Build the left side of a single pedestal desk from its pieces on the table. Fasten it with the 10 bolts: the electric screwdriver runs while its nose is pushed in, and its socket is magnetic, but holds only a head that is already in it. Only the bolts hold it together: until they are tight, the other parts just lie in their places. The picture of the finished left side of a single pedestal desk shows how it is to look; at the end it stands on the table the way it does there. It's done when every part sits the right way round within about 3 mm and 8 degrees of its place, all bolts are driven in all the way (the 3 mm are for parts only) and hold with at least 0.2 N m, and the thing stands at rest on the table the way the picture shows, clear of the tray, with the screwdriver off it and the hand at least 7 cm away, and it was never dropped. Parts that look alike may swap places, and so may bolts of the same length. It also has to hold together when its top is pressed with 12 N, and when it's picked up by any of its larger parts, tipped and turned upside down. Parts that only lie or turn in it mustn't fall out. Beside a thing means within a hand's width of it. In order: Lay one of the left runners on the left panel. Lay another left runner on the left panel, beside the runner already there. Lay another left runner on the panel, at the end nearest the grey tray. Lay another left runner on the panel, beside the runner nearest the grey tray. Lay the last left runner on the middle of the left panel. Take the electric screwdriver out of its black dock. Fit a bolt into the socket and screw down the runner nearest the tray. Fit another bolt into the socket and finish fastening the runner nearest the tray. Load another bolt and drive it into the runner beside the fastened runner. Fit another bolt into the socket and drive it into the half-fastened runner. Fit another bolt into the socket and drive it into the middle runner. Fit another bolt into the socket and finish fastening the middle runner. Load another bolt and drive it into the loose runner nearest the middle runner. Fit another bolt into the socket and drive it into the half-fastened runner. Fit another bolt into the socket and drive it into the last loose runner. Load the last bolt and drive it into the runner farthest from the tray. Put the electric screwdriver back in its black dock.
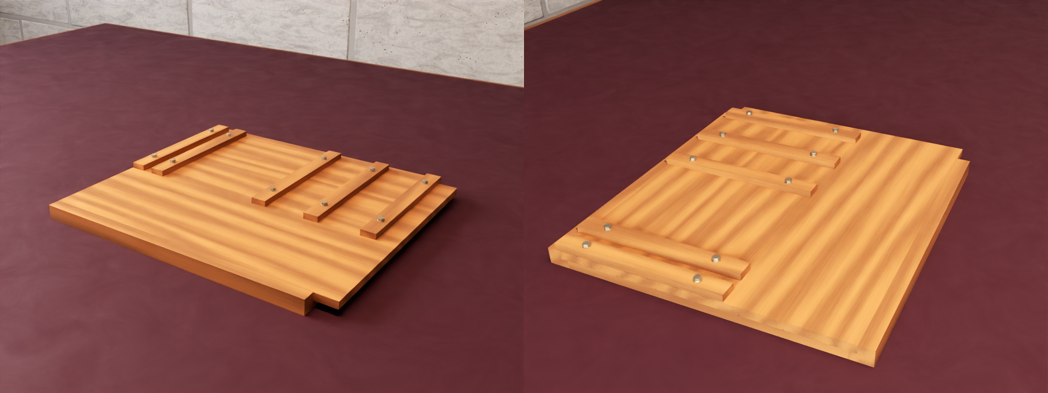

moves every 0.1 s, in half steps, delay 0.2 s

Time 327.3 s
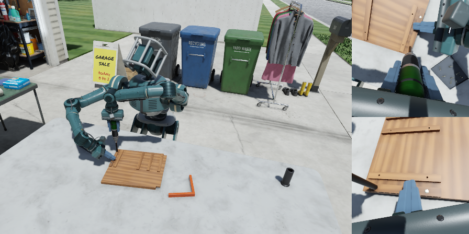C530 R422722508571570511516500401000e349671567 L423685525501600500400501502035e496619524

hold
hold
hold
hold
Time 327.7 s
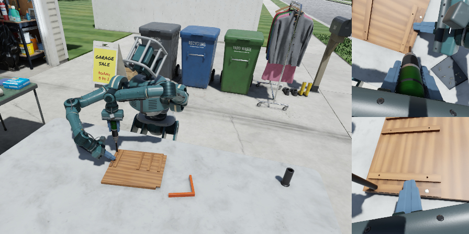C530 R422722508571570511516500401000e349671567 L423685525501600500400501502035e496619524

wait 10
L500504500
L500500500
L500494500
L500488500
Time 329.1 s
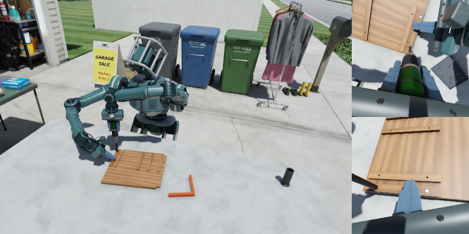C530 R422722508571570511516500401000e349671567 L423684525500600500400500502035e496619524

L501480498
L503466499
R500508500 L505460498502502501500
R499502502 L514462496502510507500e530486504
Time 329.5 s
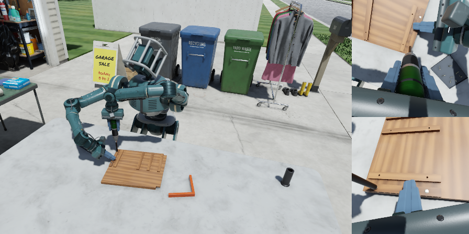C530 R422722508571570512516501401000e349671567 L423682525500600500400500502035e497618525

R499492502499500502500 L528466493503518516500
R494478504497498503500 L549472487502530524500
R489464507494496506500 L566476480504540533500
R474466514489490513500 L575484479502546539500
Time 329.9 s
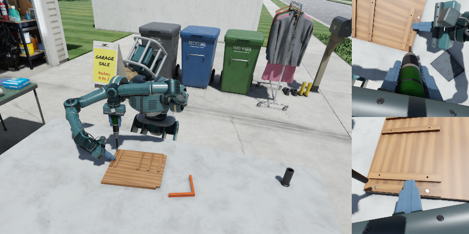C530 R422721509570570511516500401000e349670568 L427674524492600502401492512035e509617523

R458472524485484520514 L579488479498548544500
R437480536480474529500 L578490482496548543500e644566501
R419486546474466538500e469452542 L575490484494546542500
R404492552472460545500 L562490485492538535500
